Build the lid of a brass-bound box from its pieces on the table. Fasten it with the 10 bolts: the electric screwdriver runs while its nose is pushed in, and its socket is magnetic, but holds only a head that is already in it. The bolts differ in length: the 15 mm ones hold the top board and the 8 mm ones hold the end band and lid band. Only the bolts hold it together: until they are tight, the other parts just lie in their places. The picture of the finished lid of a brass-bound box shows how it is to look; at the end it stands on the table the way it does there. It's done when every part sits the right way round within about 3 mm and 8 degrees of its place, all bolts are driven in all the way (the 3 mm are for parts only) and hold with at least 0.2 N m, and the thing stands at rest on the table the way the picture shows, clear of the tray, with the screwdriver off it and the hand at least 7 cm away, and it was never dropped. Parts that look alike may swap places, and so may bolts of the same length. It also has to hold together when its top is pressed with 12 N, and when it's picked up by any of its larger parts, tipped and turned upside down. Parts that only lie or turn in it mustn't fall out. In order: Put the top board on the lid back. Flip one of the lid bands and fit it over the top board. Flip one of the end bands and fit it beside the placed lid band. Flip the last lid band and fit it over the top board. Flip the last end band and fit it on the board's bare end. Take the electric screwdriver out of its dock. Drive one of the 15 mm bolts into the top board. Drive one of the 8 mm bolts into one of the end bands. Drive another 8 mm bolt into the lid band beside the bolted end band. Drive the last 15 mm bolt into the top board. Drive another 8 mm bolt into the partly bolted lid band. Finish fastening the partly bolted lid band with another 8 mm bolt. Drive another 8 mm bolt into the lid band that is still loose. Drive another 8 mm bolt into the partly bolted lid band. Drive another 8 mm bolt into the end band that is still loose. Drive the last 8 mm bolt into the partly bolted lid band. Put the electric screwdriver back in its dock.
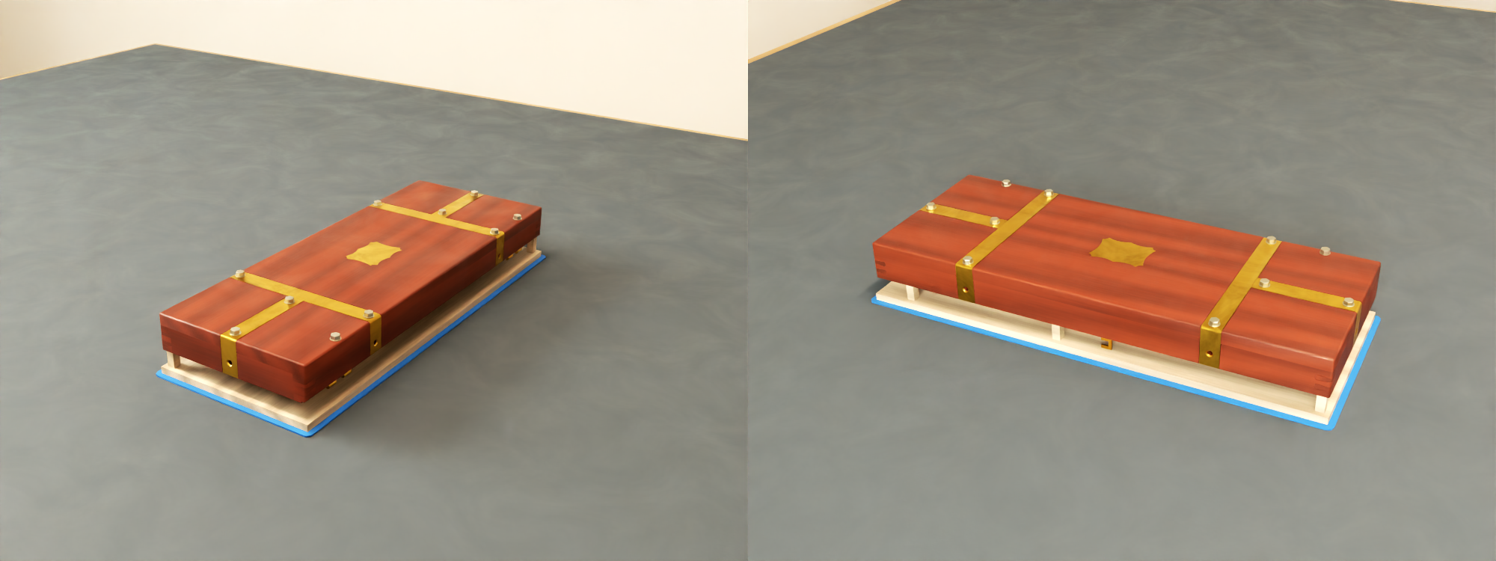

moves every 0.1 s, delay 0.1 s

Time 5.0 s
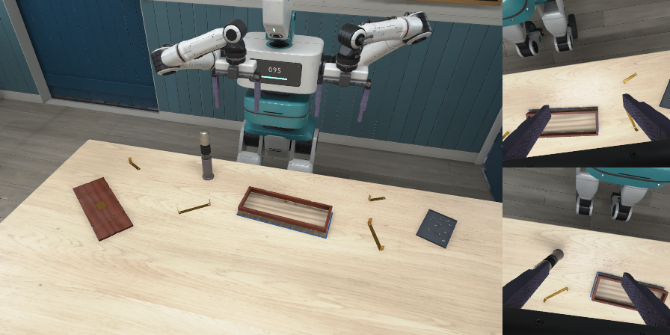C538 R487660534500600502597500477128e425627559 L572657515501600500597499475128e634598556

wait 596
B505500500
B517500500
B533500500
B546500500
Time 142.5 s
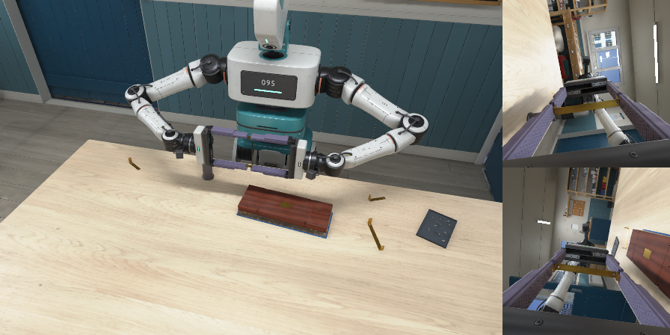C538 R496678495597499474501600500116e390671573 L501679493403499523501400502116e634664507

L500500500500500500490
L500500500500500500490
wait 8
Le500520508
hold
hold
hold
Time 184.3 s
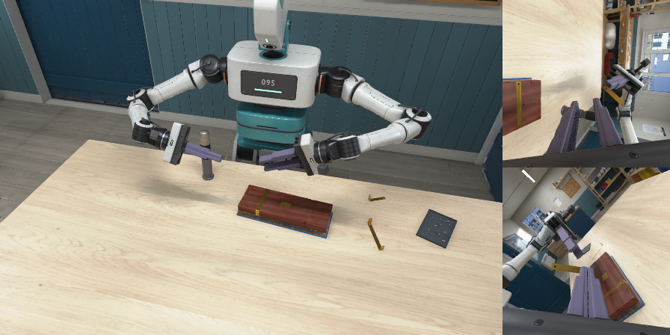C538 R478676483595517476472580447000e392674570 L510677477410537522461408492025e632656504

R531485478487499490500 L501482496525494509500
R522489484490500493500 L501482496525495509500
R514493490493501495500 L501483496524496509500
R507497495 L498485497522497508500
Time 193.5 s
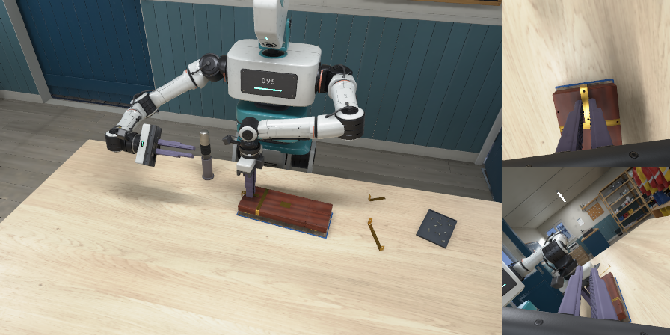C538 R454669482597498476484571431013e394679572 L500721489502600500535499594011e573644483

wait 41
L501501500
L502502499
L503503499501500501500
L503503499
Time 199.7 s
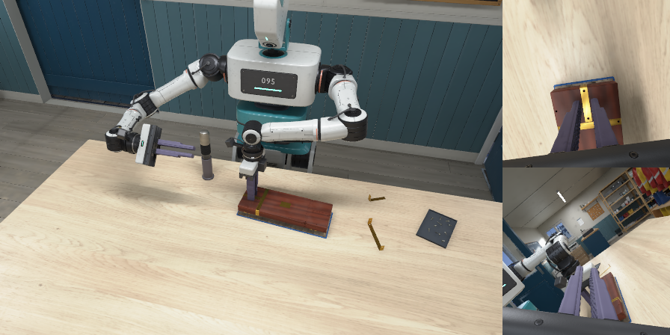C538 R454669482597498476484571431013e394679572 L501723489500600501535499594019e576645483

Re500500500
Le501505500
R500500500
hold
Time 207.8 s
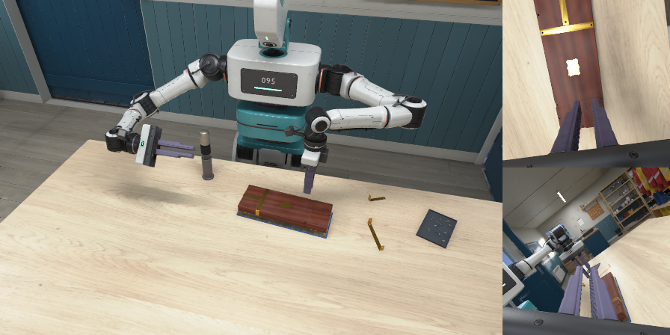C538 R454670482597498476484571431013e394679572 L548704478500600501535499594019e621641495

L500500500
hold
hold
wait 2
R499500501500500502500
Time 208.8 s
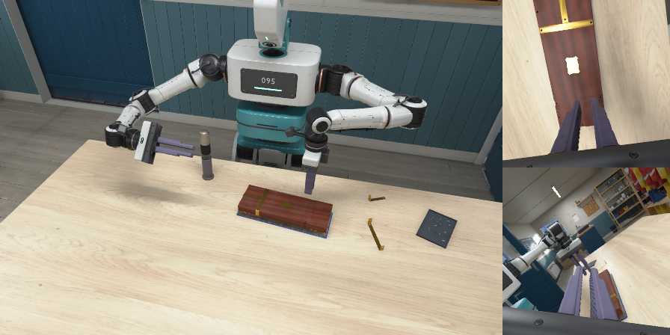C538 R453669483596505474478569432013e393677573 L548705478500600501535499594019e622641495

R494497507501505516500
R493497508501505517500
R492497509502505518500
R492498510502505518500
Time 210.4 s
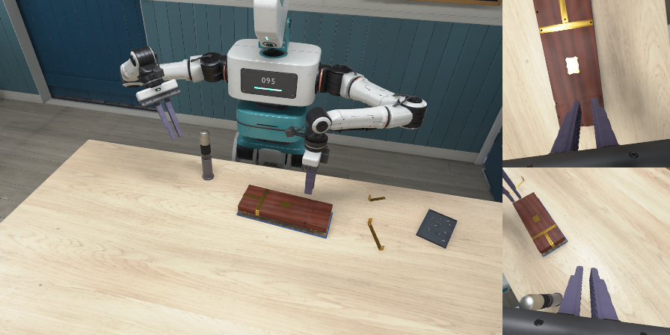C538 R439668501535585461414513451013e385651581 L548705478500600501535499594019e621641495

R497501504501501505500
hold
hold
hold
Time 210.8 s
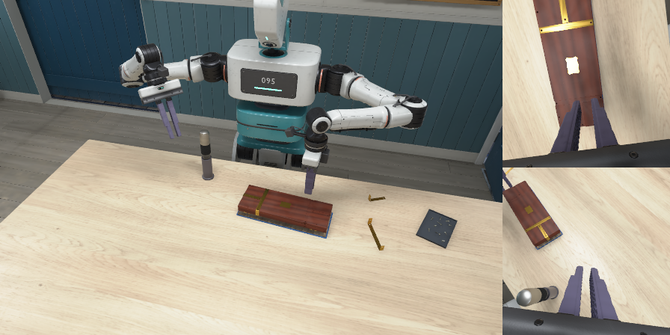C538 R438668503528588462412508452013e385650580 L548705478500600501535499594019e621641495

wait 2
B500500501
R501500499 L502500500 B498500505
R503500497500499500500 L505500501500499500500 B496500512
R507500494500498501500 L508500503500498500500 B494500520
R509500491500497501500 L511500503500497500500 B491500527
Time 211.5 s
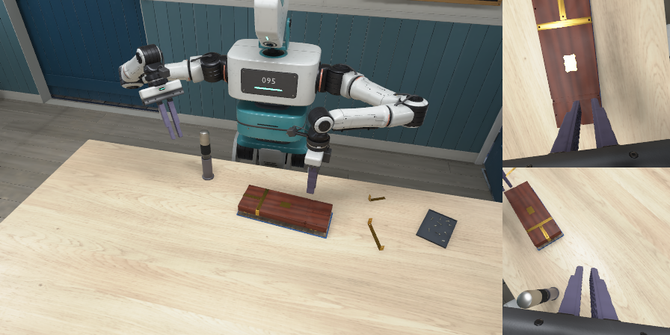C538 R440668501530588462414508450013e386651577 L551705479501600501533499595019e624642498

R511500491500496500500 L513500503500496500500 B489500534
R511499492500497500500 L512500505500497500500 B487499541
R510499492500497500500 L511500505500497500500 B485499548
R511500493500497500500 L511500505500497500500 B482499554
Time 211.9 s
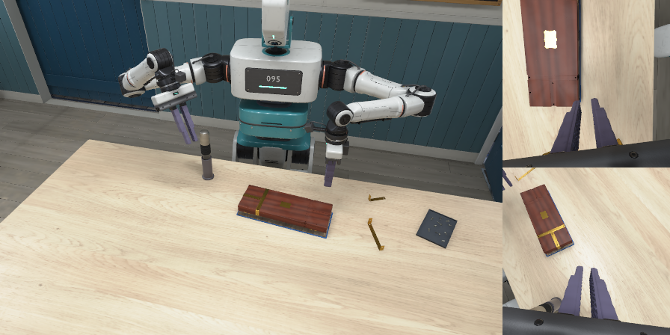C538 R455668494534588467422507438013e390652560 L568705489500600501518499598019e637642517

R511500495500497500500 L511500505500497500500 B481499559
R511500495500497500500 L510500505500497500500 B479499564
R509500495 L508500505500498500500 B478499569
R509500497499498500500 L508500506500498500500 B477498573
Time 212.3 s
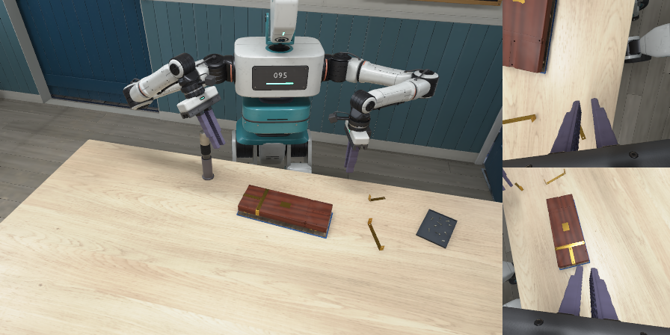C538 R478668490541588476438508422013e402653540 L590705509500600501496499600019e652642551

R508499498499498500500 L507500506500498500500 B476498576
R507500498500498500500 L505500505501498500500 B475498578
R506500499 L504500504 B474498580
R505500500500499500500 L503500503500499500500 B473498582
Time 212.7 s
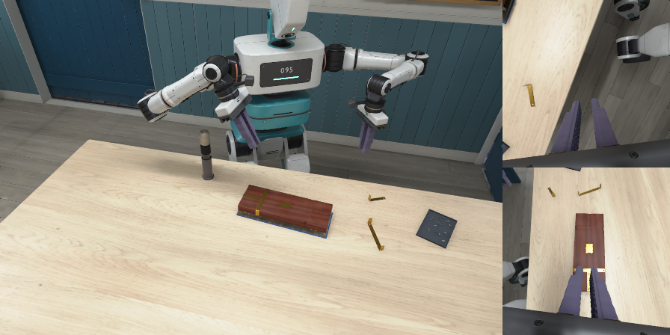C538 R507668492545588487460508409013e420653521 L610705540499600501470499595019e659643596

R504500500 L502499503500499500500 B473498583
R503500500 L501500502 B474498583
B474498582
R499500500 B474498581
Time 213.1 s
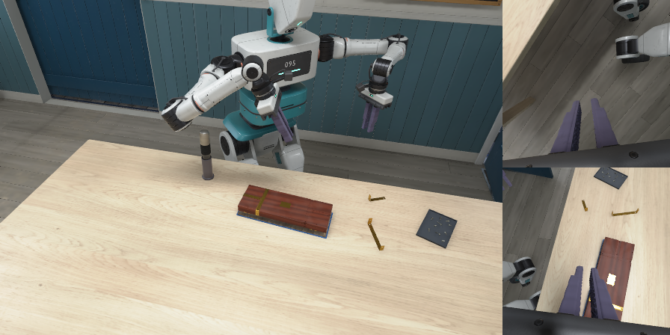C538 R534668503547588500485508401013e443653508 L621705576499600501446499584019e654643643

R497499500 L499499499 B475498578
R496500499 L499499497 B476498575
R495501497500501499500 L499500495500501500500 B477499572
R495500497 L499500494500502500500 B479499568
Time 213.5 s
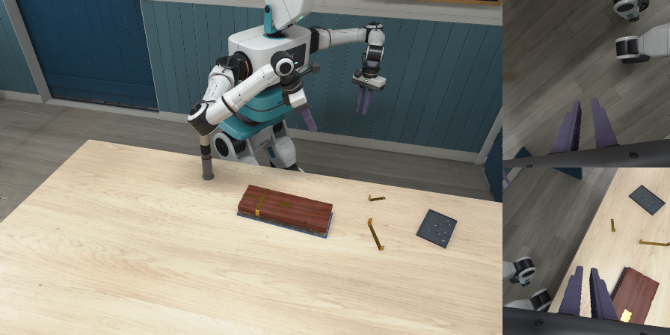C538 R554668518546588511509508401013e465653502 L622705610499600500428499569019e638643683

R494499498500502500500 L499500494 B480499563
R492500496500502500500 L499500492501502500500 B481499558
R491500495500502500500 L499500491 B483499552
R491500494500503500500 L499500490500502499500 B485499546
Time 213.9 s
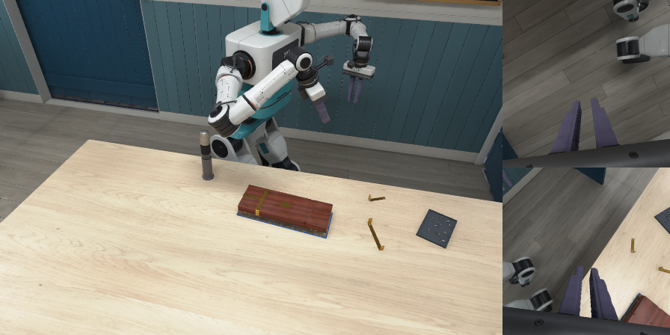C538 R566668533544588518526507404013e480653501 L617705634498600501417498556019e620643710

R491501493500503500500 L500500489500503500500 B488500540
R490500493500503500500 L500500488500503500500 B490500533
R490500493500503500500 L501500488500503500500e505496489 B492500526
R489500492500503500500 L501500487500503500500 B494500518
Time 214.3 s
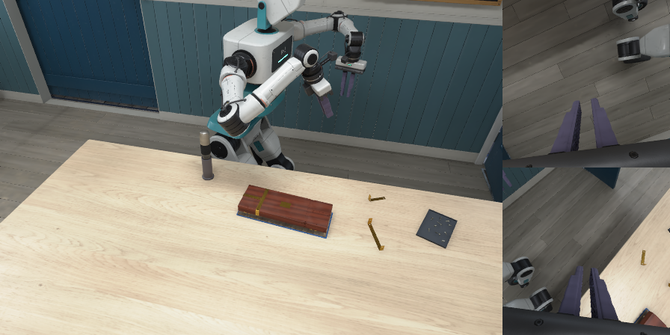C538 R570668541542588522534507406013e487652502 L611705647499600500413499548019e607642722

R488500491500503500500 L500500486500504500500 B496500510
R488500491500503500500 L500500486500504500500 B500500504
R490500492500503500500 L501500488500503500500 B507500500
R493501494 L501500491500502500500 B516500500
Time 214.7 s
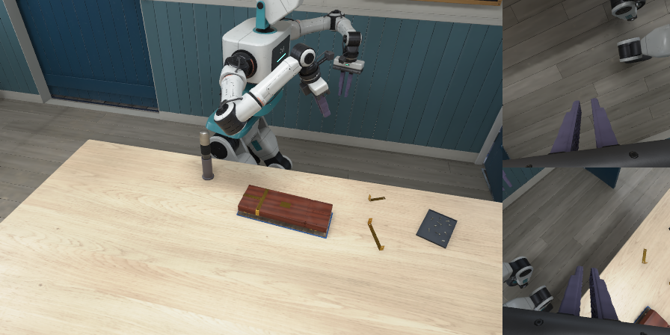C538 R567668541543588521533507406013e483652502 L609705646499600501413498550019e605641721

R497501497501501501500 L502501495 B525500500
B535500500
R500500499 L501501499 B544500500
B551500500
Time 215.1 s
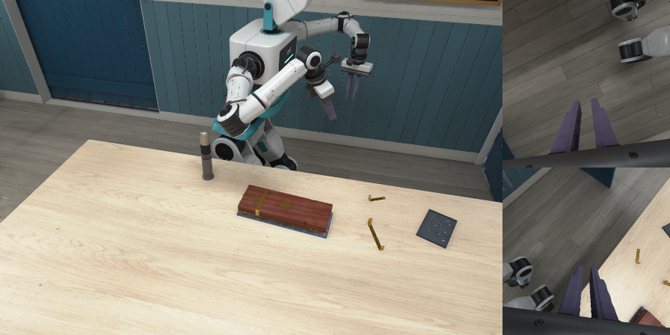C538 R573668535543588521531508405013e489651498 L619705639499600501414499552019e616641714

L500500499 B557500500
B561500500
B565500501
B567500501
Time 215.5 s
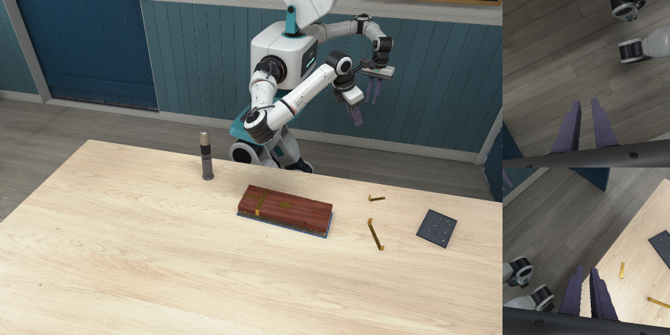C538 R596668525542588521531508405013e511651488 L641705629499600501414499551019e638641704

B568500500
B567500500
B564500500
B560500500
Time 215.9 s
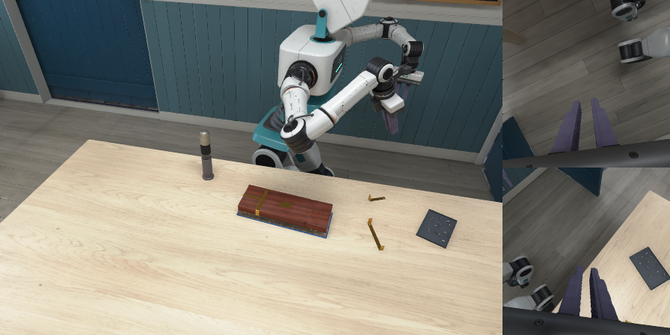C538 R623668513542588521531508405013e538651475 L668705616499600501414498551019e665641691

B556500500
B550500500
B542500500
B533500500
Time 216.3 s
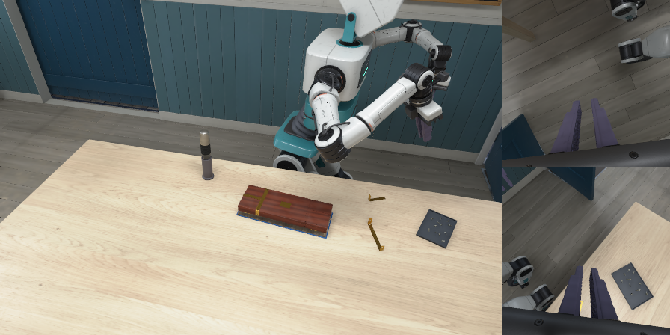C538 R646668502542588521531508405013e561651465 L691705606498600501414498551019e688641681

B524500500
B515500500
hold
hold
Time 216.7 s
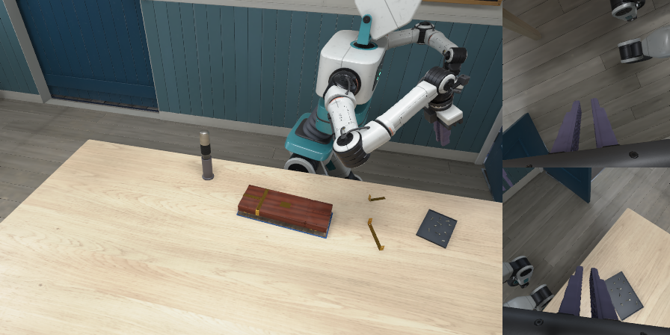C538 R656668498542588521531508405013e571651460 L702705601498600501414498551019e698641676

hold
hold
hold
hold
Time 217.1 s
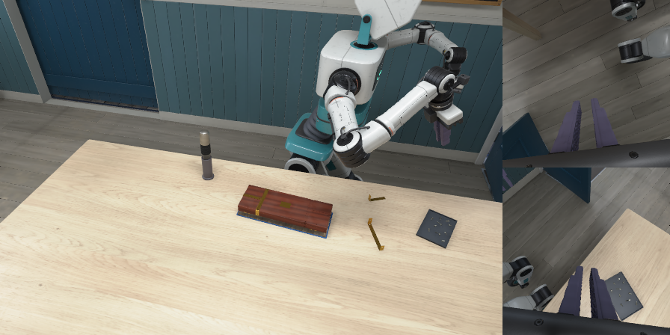C538 R656668498542588521531508405013e571651460 L701705601499600501414498551019e698641677

hold
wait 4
B500500499
R499500499 L500500498 B501500494
R495500497500501500500 L500500495500501500500 B502500487
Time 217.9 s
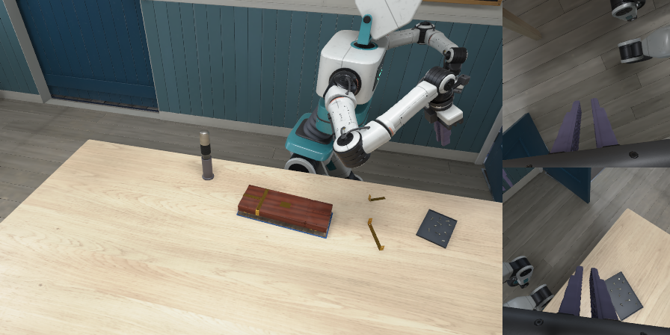C538 R656668498542588521530508405013e571651460 L701705601499600501414499552019e698641676

R492500494500503500500 L500500491500503500500 B504500479
R489500493500503500500 L500500488500503500500 B506500472
R488500493500503500500 L500500487500503500500 B507500465
R488501494500503500500 L499500487500503500500 B508500458
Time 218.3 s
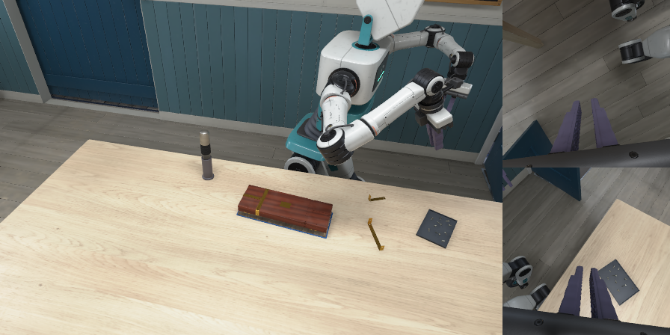C538 R646668490544588516520508402013e560650462 L703705588499600501420498560019e705641666

R488500495500503500500 L498500488500504500500 B509499451
R488500495500503500500 L498500488500503500500 B510499445
R488500495501503500500 L498500488500503500500 B512499440
R489500497500503500500 L497500490500503500500 B513500435
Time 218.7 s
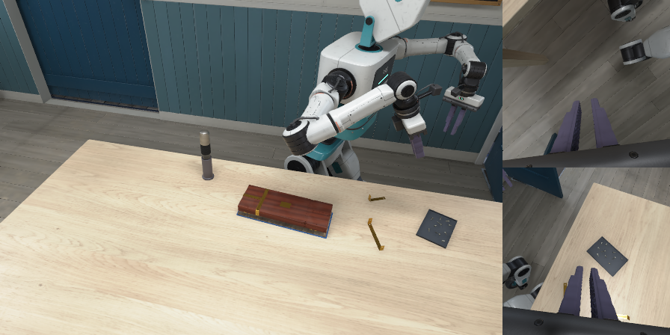C538 R627668479547588507500508400013e536647469 L702705563499600501434498575019e718641641

R491500498500502500500 L497500492500502500500 B513499430
R491500499500502500500 L497500492499502499500 B514499426
R491500499500502500500 L496500493499502499500 B515499423
R493500500 L497500494500502500500 B515499421
